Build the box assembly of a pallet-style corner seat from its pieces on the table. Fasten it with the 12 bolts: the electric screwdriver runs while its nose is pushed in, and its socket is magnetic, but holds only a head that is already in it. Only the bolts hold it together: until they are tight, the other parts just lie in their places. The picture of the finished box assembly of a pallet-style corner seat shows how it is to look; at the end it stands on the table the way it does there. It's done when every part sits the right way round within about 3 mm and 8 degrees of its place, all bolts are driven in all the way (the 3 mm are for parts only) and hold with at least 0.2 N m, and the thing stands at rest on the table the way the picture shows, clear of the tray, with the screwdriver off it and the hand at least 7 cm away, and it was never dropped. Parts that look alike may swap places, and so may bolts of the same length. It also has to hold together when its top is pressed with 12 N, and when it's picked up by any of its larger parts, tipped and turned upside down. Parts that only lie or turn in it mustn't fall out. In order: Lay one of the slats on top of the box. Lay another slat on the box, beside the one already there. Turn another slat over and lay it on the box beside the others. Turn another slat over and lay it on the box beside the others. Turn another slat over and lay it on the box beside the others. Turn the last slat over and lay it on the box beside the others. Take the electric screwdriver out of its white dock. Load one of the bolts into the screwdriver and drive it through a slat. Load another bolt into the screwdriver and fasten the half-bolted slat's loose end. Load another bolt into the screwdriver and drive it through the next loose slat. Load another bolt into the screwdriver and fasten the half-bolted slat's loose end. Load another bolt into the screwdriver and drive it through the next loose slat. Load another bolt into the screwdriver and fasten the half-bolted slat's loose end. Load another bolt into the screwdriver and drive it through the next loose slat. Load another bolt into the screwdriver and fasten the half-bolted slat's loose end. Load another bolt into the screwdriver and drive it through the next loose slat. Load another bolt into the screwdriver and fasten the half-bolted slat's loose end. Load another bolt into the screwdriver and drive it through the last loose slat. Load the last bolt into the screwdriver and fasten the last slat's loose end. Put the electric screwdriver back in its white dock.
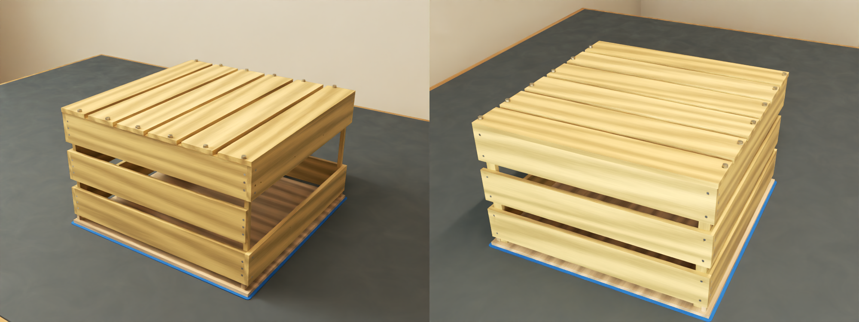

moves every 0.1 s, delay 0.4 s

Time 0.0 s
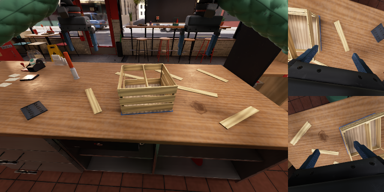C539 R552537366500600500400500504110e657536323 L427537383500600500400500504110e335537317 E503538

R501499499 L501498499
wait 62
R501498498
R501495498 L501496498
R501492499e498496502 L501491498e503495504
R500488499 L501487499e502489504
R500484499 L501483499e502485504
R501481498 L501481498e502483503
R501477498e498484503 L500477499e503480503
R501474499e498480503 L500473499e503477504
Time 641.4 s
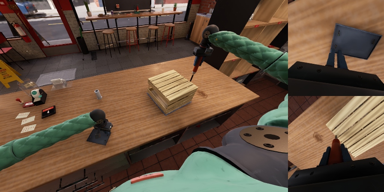C547 R601607431500600499400500495031e670567325 L432688332500600500402500519009e332619255 E479546

R500498500
R499498500
R499499499
hold
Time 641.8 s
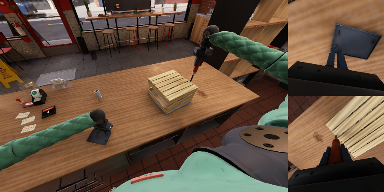C547 R601607431500600499400500495031e670567325 L432688332500600500402500519009e332619255 E479546

hold
R499499499
hold
hold
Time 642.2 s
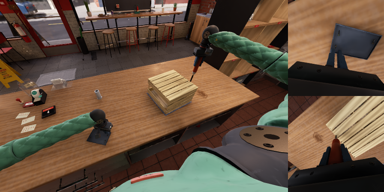C547 R601607431500600499400500495031e670567325 L432688332500600500402500519009e332619255 E479546

R500498499
hold
hold
hold
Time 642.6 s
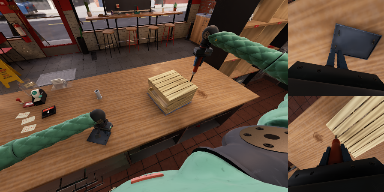C547 R601607432500600499400500495031e670568326 L432688332500600500402500519009e332619255 E479546

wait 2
Re494515507
R499497498
hold
R500497498
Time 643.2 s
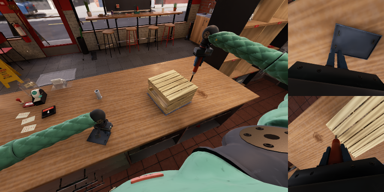C547 R601607432500600499400500495031e670567326 L432688332500600500402500519009e332619255 E479546

hold
hold
hold
R499498499
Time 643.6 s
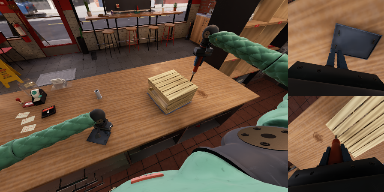C547 R601607431500600499400500495031e669569325 L432687332500600500402500519009e332619255 E479546

hold
hold
hold
hold
hold
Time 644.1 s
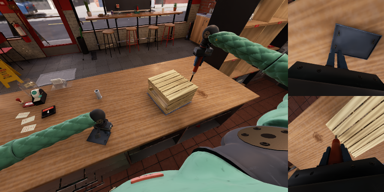C547 R601607432500600499400499495031e670569326 L432687332500600500402500519009e332619255 E479546

hold
hold
hold
hold
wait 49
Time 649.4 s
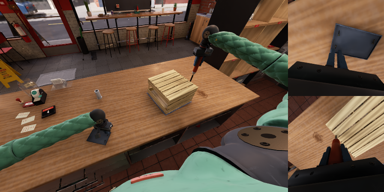C547 R601607432500600499400499495031e669569326 L432687332500600500402500519009e332619255 E479546

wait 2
R500498498
R500499498 L500501499500501500500
R500501498 L500503499
L500504499
R500502498 L500504499
L501505499
L501505499
R500501499 L500504499
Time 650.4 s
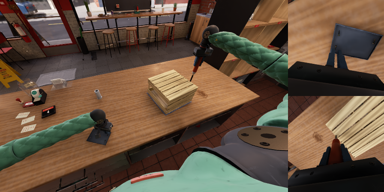C547 R601607432499600499400499495031e670569326 L432688332500600500402500520009e333620256 E479546

L499503499
L499503499
R499501498500500499500 L499503499
hold
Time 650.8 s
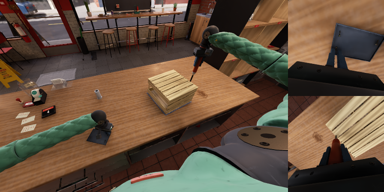C547 R601608432499600499400499495031e670569326 L433691332500600500402500520009e333621256 E479546

hold
R500501498
L500500499500500500491
R500501498
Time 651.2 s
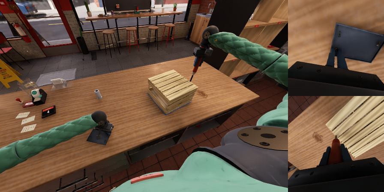C547 R601608432499600499400499495031e669569326 L433692332500600500402500520009e334621256 E479546

hold
hold
hold
hold
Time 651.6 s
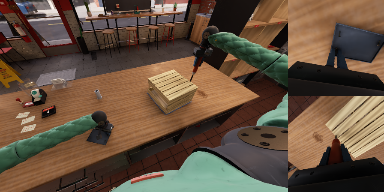C547 R601608432499600499400499495031e670569326 L433692332500600500402500520007e334621256 E479546

hold
hold
R500501498
hold
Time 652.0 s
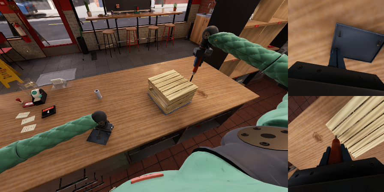C547 R601608432499600499400499495031e669569326 L433692332500600500402500520002e334621256 E479546

hold
hold
hold
hold
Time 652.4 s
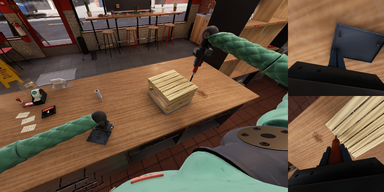C547 R601608432499600499400499495031e670569326 L433692332500600500402500520002e334621256 E479546

R500501498
hold
hold
hold
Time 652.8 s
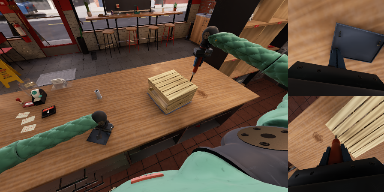C547 R601608432499600499400499495031e670569326 L433692332500600500402500520002e334621256 E479546

hold
hold
R500501498
hold
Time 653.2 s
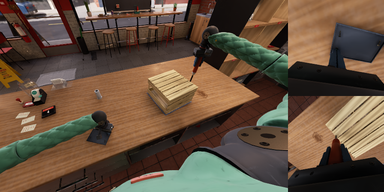C547 R601608432499600499400499495031e670569326 L433692332500600500402500520002e334621256 E479546

hold
hold
R500502498
hold
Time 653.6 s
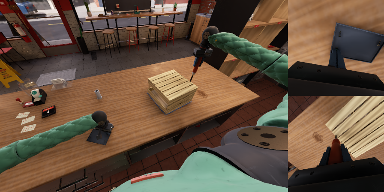C547 R601608432499600499400499495031e670569326 L433692332500600500402500520002e334621256 E479546

hold
hold
hold
hold
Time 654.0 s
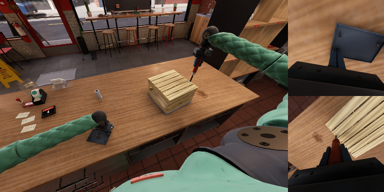C547 R601608432499600499400499495031e670569326 L433692332500600500402500520002e334621256 E479546

hold
hold
hold
hold
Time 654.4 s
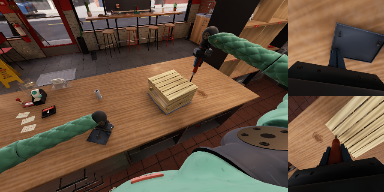C547 R601608432499600499400499495031e670569326 L433692332500600500402500520002e334621256 E479546

R500502498
hold
hold
hold
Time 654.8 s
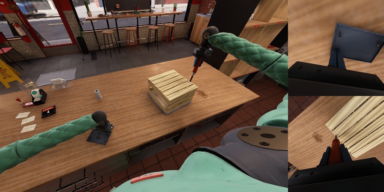C547 R601608432499600499400499495031e670569326 L433692332500600500402500520002e334621256 E479546

hold
hold
hold
hold
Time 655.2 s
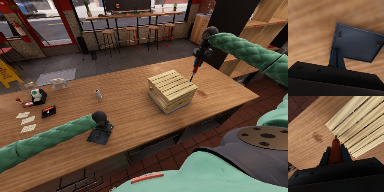C547 R601609432499600499400499495031e670569326 L433692332500600500402500520002e334621256 E479546

hold
hold
R500502498
hold
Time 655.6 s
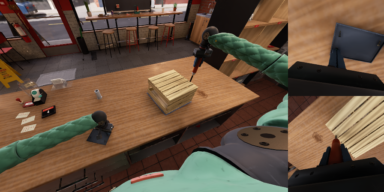C547 R601609432499600499400499495031e670569326 L433692332500600500402500520002e334621256 E479546

hold
hold
hold
hold
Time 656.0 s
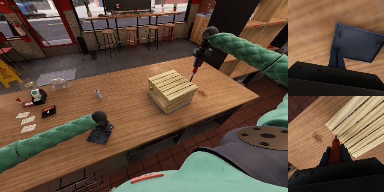C547 R601609432499600499400499494031e670569326 L433692332500600500402500520002e334621256 E479546

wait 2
R500500498
R500499498
R500498498
R500498498
hold
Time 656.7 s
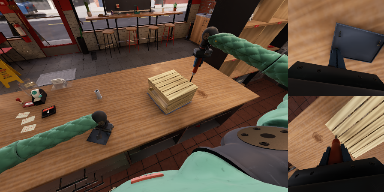C547 R601609432499600499400499494031e670569326 L433692332500600500402500520002e334621256 E479546

hold
hold
hold
hold
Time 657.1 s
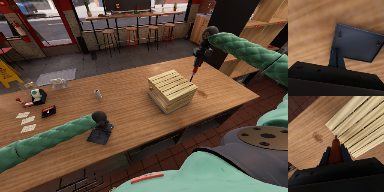C547 R601608432499600499400499494031e670569326 L433692332500600500402500520002e334621255 E479546

hold
hold
hold
hold
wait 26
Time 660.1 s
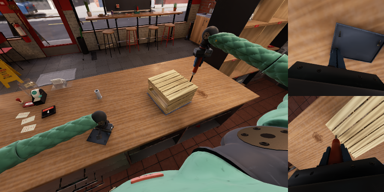C547 R601608432499600499400499495031e670569326 L433692332500600500402500520002e334621255 E479546

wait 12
R500497498 L500497500
R500495498 L502492502
R500492498 L506485507500497499500
R500490498 L512479513500493497500
R500488498 L518475519500488495500e512501521
R499488498 L522473525499483494500
R497488497 L526474531498479493500
R493489495 L530476533497476491500
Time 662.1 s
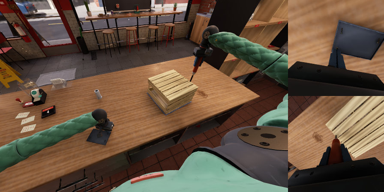C547 R601607431500600499400500495031e670569325 L435688334501600500401501517002e334621257 E479546

R485488492500500502500 L531477534496475491500
R475487487500501505500 L530477534495474491500e527512528
R466488481501501509500 L530477533495474491500
R458491477501502512500 L531477533494474490500
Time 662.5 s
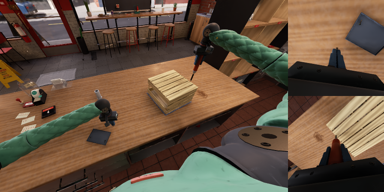C547 R601604431500600499400500495031e669569326 L445678346510599499401510490002e340623266 E479546

R453495475501502515500 L532478533493474490500
R450498475501502517500 L533478534492474491500
R450502475500503519500 L533478535491475491500e536508530
R451504476500503519500 L533478534490475491500
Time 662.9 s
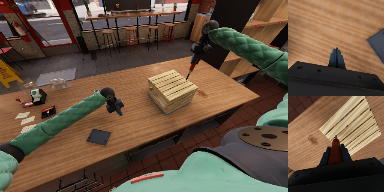C547 R589600425491600499401491496030e669569325 L458668361524597497415520452002e350628276 E479546

R451505477500502519500 L532479534489476491500
R450505477500502519500 L532480532488477491500
R452506478500502518500 L531481531488478492500
R454507479500502517500 L529482529489480493500
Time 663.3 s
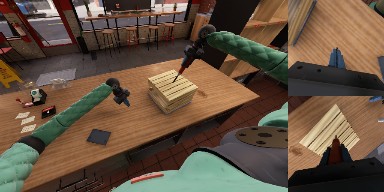C547 R568601415466594500406466500031e671567322 L472659377538592497442521421002e363633287 E479546

R459508482500502515500 L526484526491483494500e531499521
R465509485500502513500 L523486521493486495500
R473508489500501509500 L519488516495491496500
R479507492500500506500 L516489511497495497500
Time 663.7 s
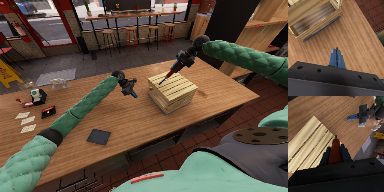C547 R547604406443582501418443502031e672567320 L485651391551586495474510404002e378636297 E479546

R487505495 L510493506499497499500
R493502497 L506496502
R496499498 L502497500
R498498498 L500497499500500500500
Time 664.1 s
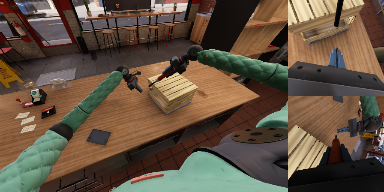C547 R533609400430572502428430504031e672571320 L495646401557582496492501400002e389635304 E479546

hold
hold
hold
hold
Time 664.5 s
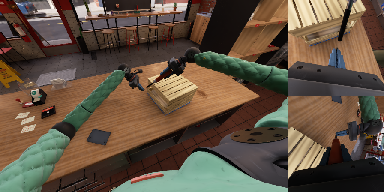C547 R530611400430571502429430504031e670574321 L497645402558582496494500400002e391635306 E479546

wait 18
L500498498
L503496498
L505493498
L506491498
L507490498
L506492498
L504493498
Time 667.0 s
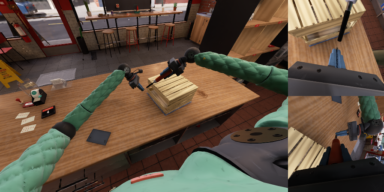C547 R531611400430571502429430504031e670574322 L498645402558581496494500400002e392635306 E479546

L503494498
L502495498
L502495498
L504494498
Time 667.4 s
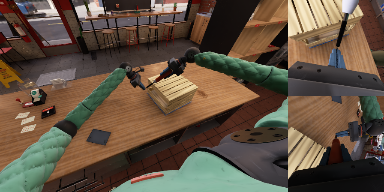C547 R531611400430571502429430504031e670574322 L501642402558582496494500400002e393634308 E479546

L505493498
L505493498
R497500498501501501500 L504493497
hold
